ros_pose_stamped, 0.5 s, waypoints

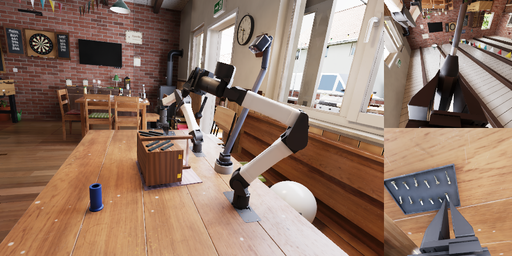R 205 -676 23, 1 -2 -100, 7 100 -2, 8. L 249 55 439, 36 -92 18, 89 39 24, 34. Camera 474 923 483, -28 -93 -24, -96 27 7
right_pose: {position: {x: 0.2051, y: -0.6762, z: 0.0227}, orientation: {x: 0.034, y: 0.999, z: -0.011, w: 0.006}}
right_gripper: {position: 0.0080}
left_pose: {position: {x: 0.2491, y: 0.0547, z: 0.4392}, orientation: {x: 0.425, y: 0.481, z: -0.350, w: 0.682}}
left_gripper: {position: 0.0342}

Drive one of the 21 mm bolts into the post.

right_pose: {position: {x: 0.2043, y: -0.6752, z: 0.0151}, orientation: {x: 0.034, y: 0.999, z: -0.003, w: 0.001}}
right_gripper: {position: 0.0104}
left_pose: {position: {x: 0.2491, y: 0.0547, z: 0.4393}, orientation: {x: 0.425, y: 0.482, z: -0.350, w: 0.682}}
left_gripper: {position: 0.0242}
